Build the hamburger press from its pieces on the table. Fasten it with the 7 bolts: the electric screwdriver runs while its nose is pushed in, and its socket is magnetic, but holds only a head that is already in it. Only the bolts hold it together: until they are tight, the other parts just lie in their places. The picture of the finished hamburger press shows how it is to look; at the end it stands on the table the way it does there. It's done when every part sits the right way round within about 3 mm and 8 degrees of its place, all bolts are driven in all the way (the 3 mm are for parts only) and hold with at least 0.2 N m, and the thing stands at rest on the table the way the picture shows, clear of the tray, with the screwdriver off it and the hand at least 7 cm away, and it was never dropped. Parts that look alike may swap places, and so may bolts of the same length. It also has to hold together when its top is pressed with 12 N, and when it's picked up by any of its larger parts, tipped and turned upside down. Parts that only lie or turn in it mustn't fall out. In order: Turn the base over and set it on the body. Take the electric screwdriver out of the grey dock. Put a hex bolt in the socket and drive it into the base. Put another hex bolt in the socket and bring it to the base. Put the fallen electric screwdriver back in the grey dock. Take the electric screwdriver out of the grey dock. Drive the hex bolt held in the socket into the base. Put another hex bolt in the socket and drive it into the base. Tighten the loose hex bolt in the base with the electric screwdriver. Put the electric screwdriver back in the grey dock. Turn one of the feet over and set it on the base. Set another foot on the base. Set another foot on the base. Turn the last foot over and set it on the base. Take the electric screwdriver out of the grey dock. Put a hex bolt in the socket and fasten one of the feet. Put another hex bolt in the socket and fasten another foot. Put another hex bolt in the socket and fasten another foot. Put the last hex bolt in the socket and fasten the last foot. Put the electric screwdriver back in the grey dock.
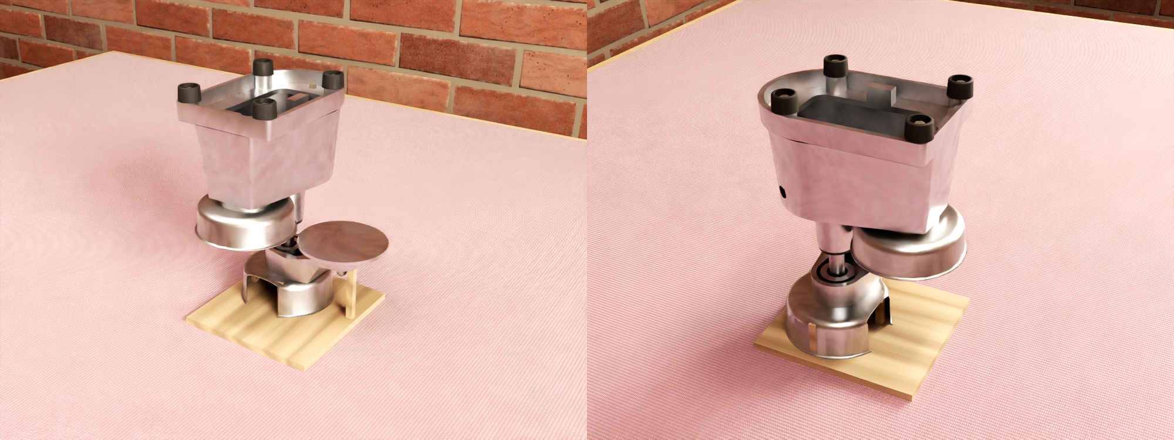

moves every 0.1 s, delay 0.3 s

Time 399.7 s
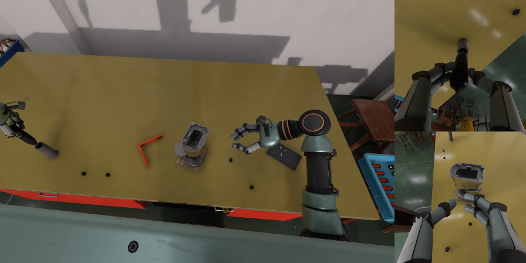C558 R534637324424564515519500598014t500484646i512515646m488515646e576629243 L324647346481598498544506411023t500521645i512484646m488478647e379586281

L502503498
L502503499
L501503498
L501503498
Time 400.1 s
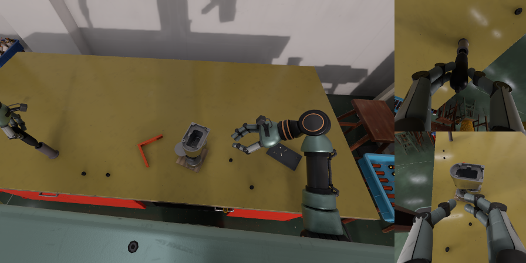C558 R534637324424564515519500598014t500484646i512515646m488515646e576629243 L324650346481598498544506411023t500521645i512484646m488478647e380586282

L501503498
L502503499
L502497498t500491497
hold
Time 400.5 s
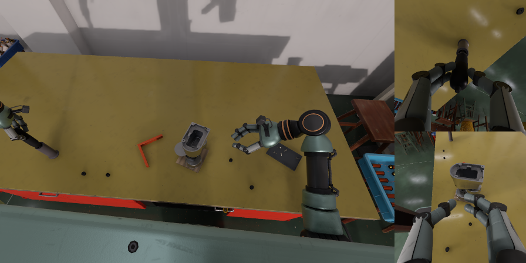C558 R534637324424564515519500598014t500484646i512515647m488515646e576629243 L324652346481598498544507411023t500521645i512484646m488478647e380587283

hold
hold
hold
hold
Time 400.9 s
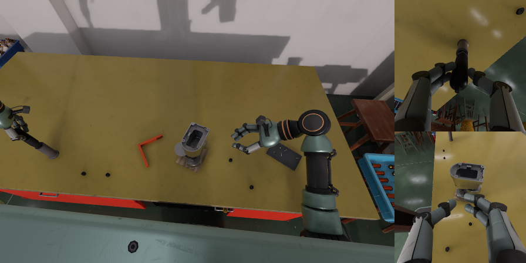C558 R534637324425564515519500598014t500484646i512515646m488515646e576629243 L324652346481598498544506411023t500521645i512484646m488478647e380587282

hold
L501498499t500496499i500501500m500506498
Lt500501500i500499500m500499500
Lt500502500i500498500m500498500
